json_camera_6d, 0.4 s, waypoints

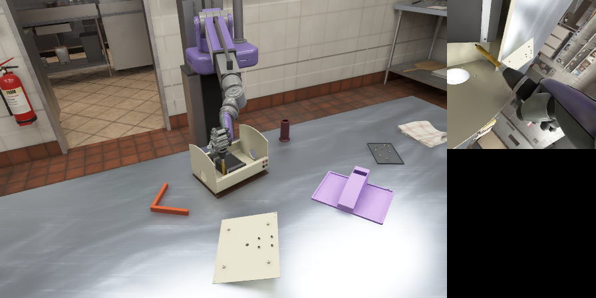R -59 -4 987, -83 49 -26, 55 62 -56, 0, tips 37 66 101, 19 31 75, 6 29 74, -8 26 68, -20 29 64. Base. Camera 711, -6 -84 -53
{"arm": {"position": [-0.059, -0.004, 0.987], "rotation": [0.112, 0.605, 0.788, 0.546, 0.625, -0.558], "gripper": 0.000, "thumb": [0.037, 0.066, 0.101], "index": [0.019, 0.031, 0.075], "middle": [0.006, 0.029, 0.074], "ring": [-0.008, 0.026, 0.068], "little": [-0.020, 0.029, 0.064]}, "base": [0.000, 0.000, 0.000]}

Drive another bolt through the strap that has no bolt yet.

{"arm": {"position": [-0.055, 0.001, 0.995], "rotation": [0.115, 0.606, 0.788, 0.546, 0.624, -0.559], "gripper": 0.000, "thumb": [0.034, 0.074, 0.096], "index": [0.020, 0.031, 0.052], "middle": [0.006, 0.028, 0.073], "ring": [-0.008, 0.029, 0.053], "little": [-0.016, 0.030, 0.060]}, "base": [0.000, 0.000, 0.000]}
